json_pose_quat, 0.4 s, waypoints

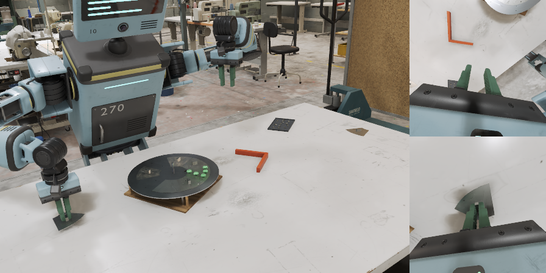R 437 -340 23, 0 0 -100, 1 -100 0, 7. L 348 331 286, 1 0 -100, -87 -50 -1, 30. Base. Camera 1451 -445 645, -79 47 -39, 53 84 -6
{"right": {"position": [0.437, -0.340, 0.023], "rotation": [0.002, 1.000, 0.007, 0.002], "gripper": 0.007}, "left": {"position": [0.348, 0.331, 0.286], "rotation": [0.002, -0.866, 0.501, -0.003], "gripper": 0.030}, "base": [0.000, 0.000, 0.000]}

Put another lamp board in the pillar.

{"right": {"position": [0.438, -0.326, 0.081], "rotation": [0.001, 0.999, -0.041, 0.000], "gripper": 0.000}}
